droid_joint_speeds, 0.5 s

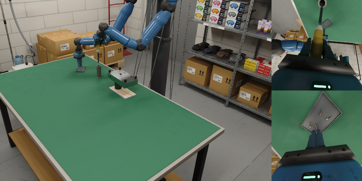R joints 33 20 68 0 -88 50, 479 -470 35, 0 0 -100, 99 12 0, 5. L joints -35 28 96 36 -103 -52, 451 -200 302, -13 -60 -79, 98 -20 -1, 39. Torso joints 734. Base. Camera 1559 1483 965, -60 -64 -48, -75 67 3

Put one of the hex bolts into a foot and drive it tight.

[-0.02, 0.00, -0.04, 0.00, 0.04, -0.02, 0.92, 0.00, 0.00, 0.00, 0.00, 0.00, 0.00, 1.00, 0.000, 0.000, 0.000, 0.000]
